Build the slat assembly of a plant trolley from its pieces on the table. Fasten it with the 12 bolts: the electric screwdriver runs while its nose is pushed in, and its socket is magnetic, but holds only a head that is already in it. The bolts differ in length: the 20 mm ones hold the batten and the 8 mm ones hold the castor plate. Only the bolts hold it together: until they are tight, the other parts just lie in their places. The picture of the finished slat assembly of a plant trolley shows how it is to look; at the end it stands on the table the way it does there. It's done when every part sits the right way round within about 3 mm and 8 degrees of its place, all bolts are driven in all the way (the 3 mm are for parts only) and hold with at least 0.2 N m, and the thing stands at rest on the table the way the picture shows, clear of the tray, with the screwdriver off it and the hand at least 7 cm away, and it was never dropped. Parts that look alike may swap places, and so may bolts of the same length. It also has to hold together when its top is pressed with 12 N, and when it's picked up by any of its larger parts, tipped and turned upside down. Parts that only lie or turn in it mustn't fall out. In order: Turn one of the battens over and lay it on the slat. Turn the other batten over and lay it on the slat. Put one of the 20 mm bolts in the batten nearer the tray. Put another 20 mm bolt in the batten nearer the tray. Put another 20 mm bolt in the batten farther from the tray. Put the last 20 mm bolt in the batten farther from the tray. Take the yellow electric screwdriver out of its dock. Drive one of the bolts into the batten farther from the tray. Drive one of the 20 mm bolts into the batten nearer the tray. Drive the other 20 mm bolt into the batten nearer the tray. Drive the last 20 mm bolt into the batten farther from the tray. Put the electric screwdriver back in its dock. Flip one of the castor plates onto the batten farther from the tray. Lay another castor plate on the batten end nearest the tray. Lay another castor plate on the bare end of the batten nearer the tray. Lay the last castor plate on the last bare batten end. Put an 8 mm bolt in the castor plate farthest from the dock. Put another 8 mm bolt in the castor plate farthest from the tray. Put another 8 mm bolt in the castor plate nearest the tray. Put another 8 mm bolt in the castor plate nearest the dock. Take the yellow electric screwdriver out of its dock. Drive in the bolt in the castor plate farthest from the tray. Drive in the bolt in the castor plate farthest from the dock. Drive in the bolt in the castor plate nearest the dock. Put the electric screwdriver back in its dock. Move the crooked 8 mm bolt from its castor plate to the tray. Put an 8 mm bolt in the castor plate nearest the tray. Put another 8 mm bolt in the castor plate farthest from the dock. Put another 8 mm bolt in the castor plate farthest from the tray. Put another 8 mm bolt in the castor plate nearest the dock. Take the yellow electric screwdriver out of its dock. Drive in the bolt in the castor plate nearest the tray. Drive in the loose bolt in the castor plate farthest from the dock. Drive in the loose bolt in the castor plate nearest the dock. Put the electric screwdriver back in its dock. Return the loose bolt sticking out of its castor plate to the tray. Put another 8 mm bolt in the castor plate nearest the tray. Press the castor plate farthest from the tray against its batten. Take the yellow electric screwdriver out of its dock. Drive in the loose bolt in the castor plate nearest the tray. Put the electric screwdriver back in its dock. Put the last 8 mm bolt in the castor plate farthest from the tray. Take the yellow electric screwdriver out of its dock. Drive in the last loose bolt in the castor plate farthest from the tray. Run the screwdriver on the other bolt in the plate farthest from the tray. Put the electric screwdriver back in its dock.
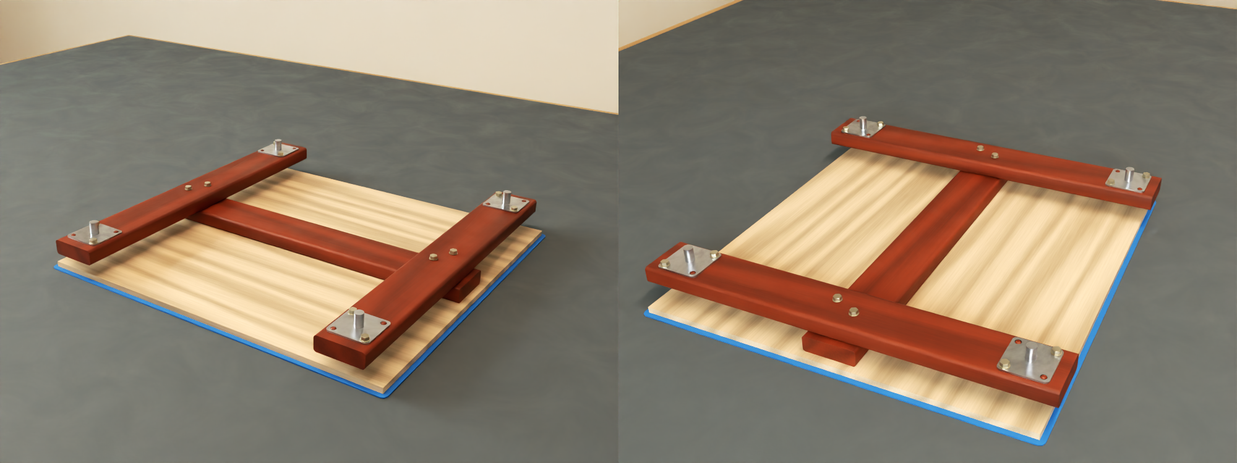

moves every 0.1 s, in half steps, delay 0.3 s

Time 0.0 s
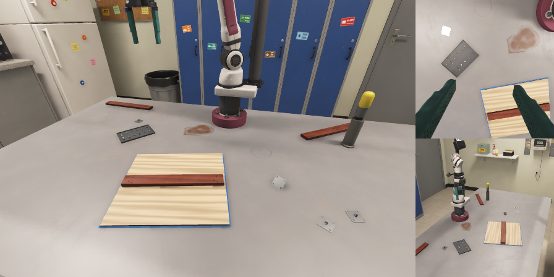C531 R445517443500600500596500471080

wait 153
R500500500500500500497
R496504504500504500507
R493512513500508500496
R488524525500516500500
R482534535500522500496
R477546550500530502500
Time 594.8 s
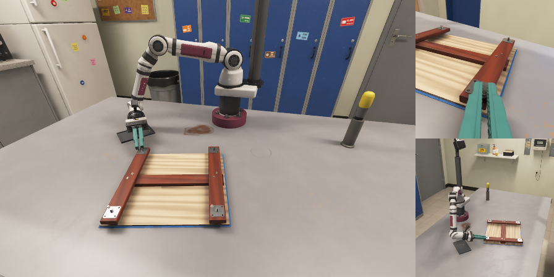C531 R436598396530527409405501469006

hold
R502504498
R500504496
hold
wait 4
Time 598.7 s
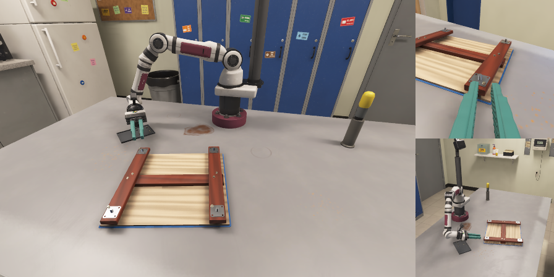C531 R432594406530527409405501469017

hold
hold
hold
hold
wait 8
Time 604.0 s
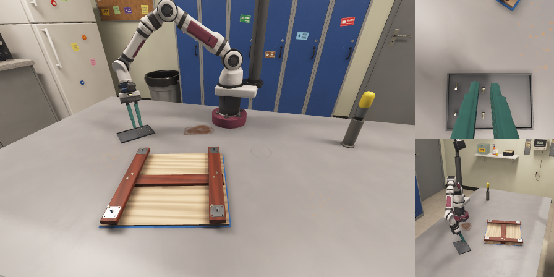C531 R421598438516594471413500451015

R496508504
R498506502
hold
hold
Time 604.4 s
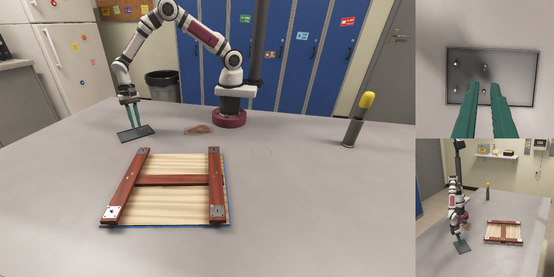C531 R417601444507599488415500448015

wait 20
R500500500500500500495
R500502502
R498506502
R498510502500500500505
R498514504
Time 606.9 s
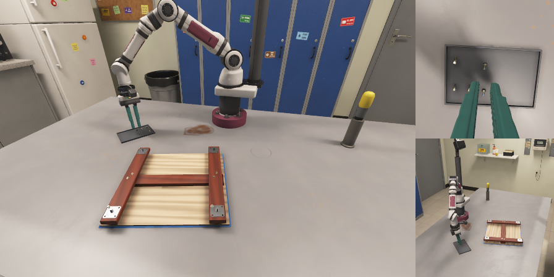C531 R417602444507599489415500448015

R498516504
R498516504
R500512502
R500508502
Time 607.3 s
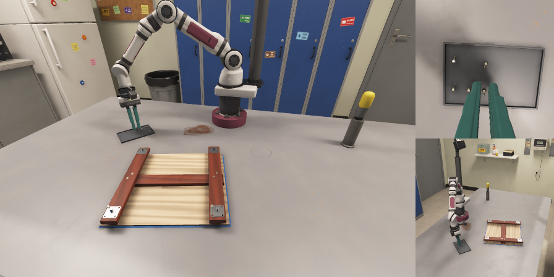C531 R417605445507599489415500448010

R500506500
R500504500
R500504500
R500504500
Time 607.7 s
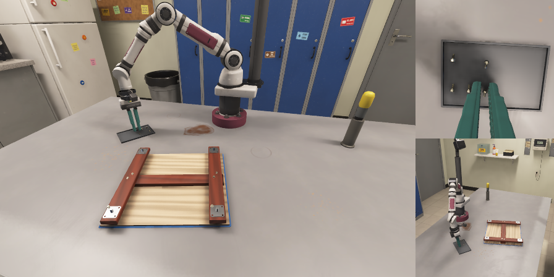C531 R417607445507599489415500448010

R500504500
R500504500500500500490
hold
hold
hold
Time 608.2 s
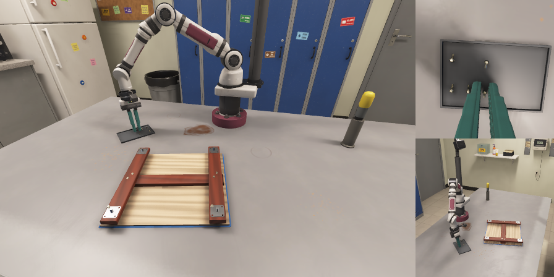C531 R417607445507599489415500448010

hold
hold
hold
hold
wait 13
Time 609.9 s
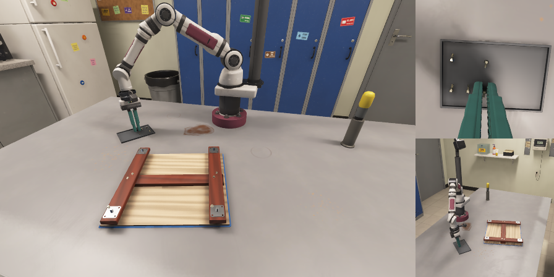C531 R416607445507599489415500448006

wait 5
R502502500
R502496500
R504486498
R513476491496498496500
R527472484491496491500
R546468475487492481500
R564468466482488475500
R581472452474484470500
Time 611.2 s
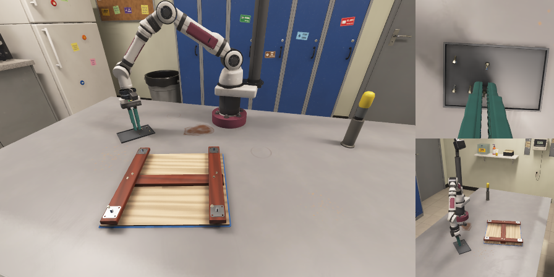C531 R419604444509599487415500447006

R594478441469482464500
R604480435465480460500
R608480432463480458500
R612480434461480459500
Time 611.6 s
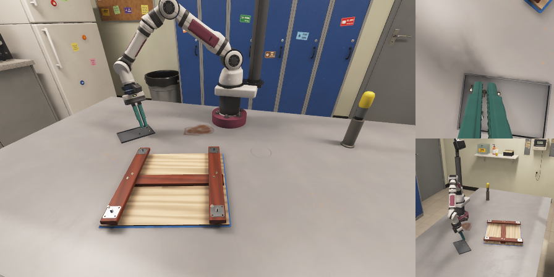C531 R433598435528593474421507439006

R612478438463478458500
R612478438463478458500
R608480440463480458500
R602484445463482460500
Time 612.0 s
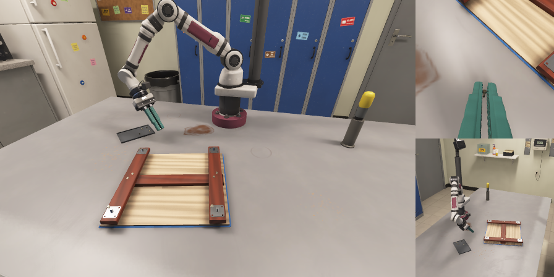C531 R456594421556572459434510426006

R593490452467482462500
R577500461472486468500
R558512472478490475500
R541518479485494483500
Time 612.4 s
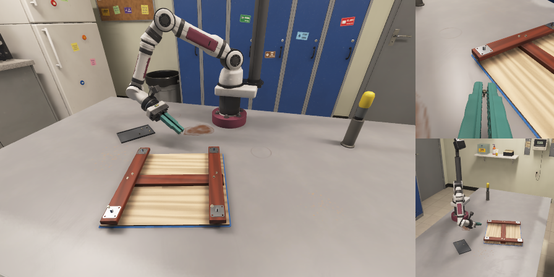C531 R476590410577546455446506416006

R525520486491496491500
R511518491496500496500
R502514496
R500508498500500500500
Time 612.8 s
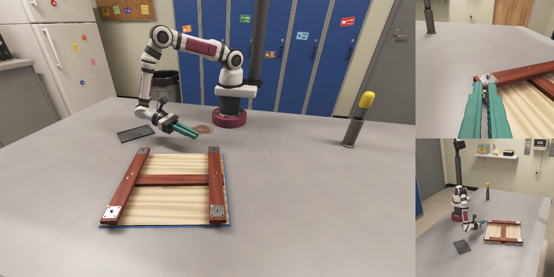C531 R489592403587523456455501411006

hold
hold
R500500500
hold
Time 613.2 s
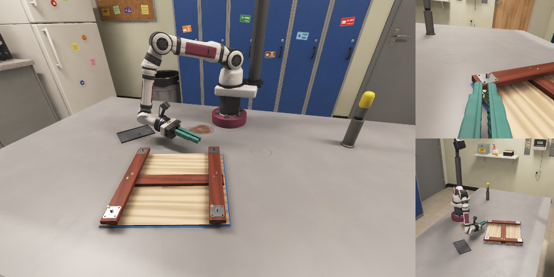C531 R491595402588520456455501411006

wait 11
R504500498
R510502495
R516502493
R521500491
R525498488
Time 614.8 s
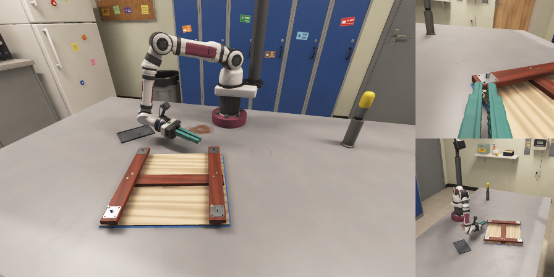C531 R491595402588520456455501411006

R525500488
R525500486
R523500486
R519502489
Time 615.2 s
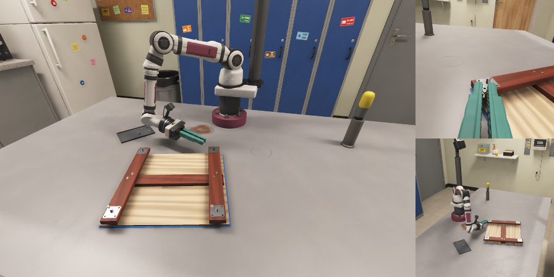C531 R496595400588520456455501411006

R516504493
R510506495
R506506498
hold
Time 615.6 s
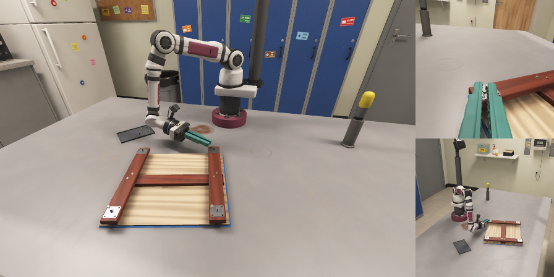C531 R501595397588520456455501411006

R500502500
R500502500
R500504500
R500504500
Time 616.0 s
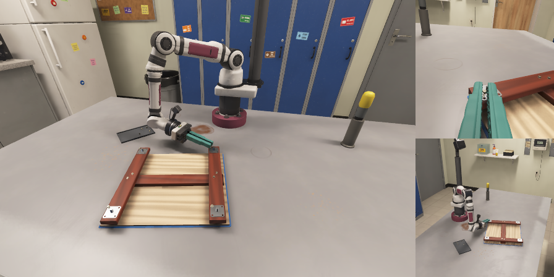C531 R502596397588520456455501411006

R500504500
hold
hold
hold
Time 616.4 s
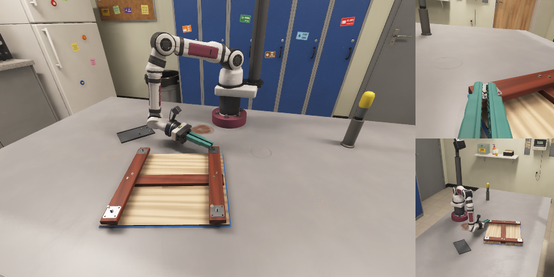C531 R502597397588520456455501411006

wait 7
R498502500
R498504500
R500504500
hold
R500504500
hold
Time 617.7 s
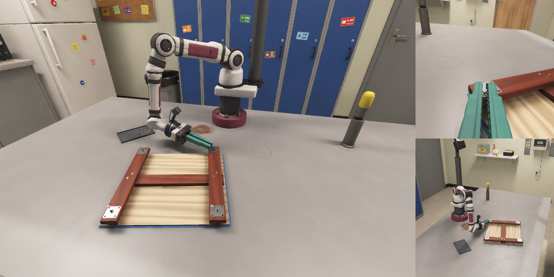C531 R501598397588520456455501411006

hold
R500504498
hold
R502504500
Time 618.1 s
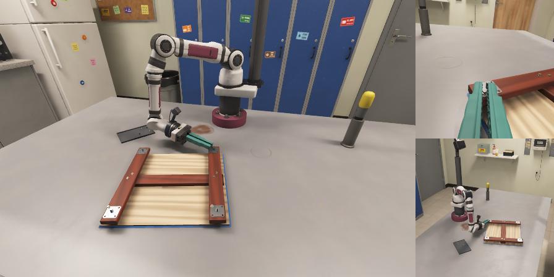C531 R501598396588519456455501411006

hold
R502504500
hold
R502504498
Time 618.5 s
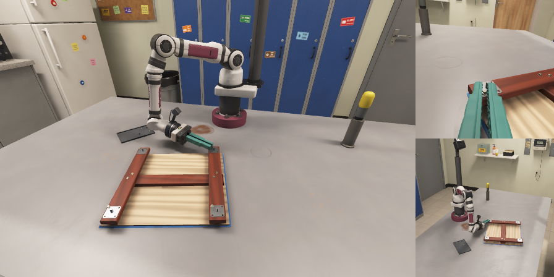C531 R502598396588520456455501411006

hold
R504504498
hold
hold
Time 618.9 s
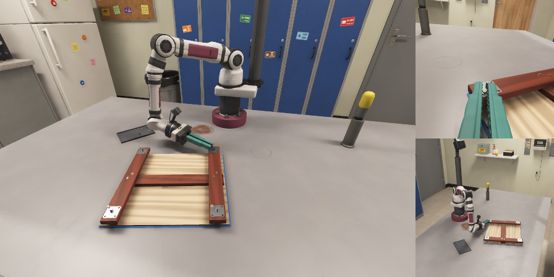C531 R502598396588520456455501411006

hold
hold
R504502498500500498500
R502502500498500496500
